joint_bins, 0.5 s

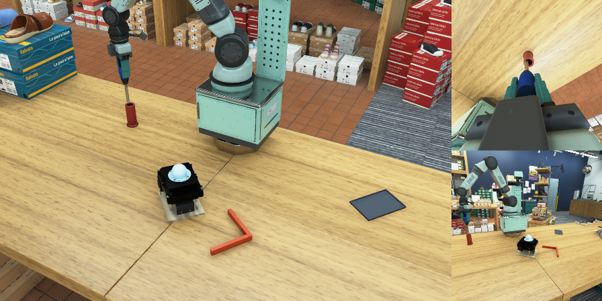R joints 64 26 -13 117 10 38 -55, 108 -435 237, 1 0 -100, -49 -87 0, 33. Camera 1320 669 973, -72 -40 -57, -48 88 0

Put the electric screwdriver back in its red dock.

129 128 127 128 127 127 127 1
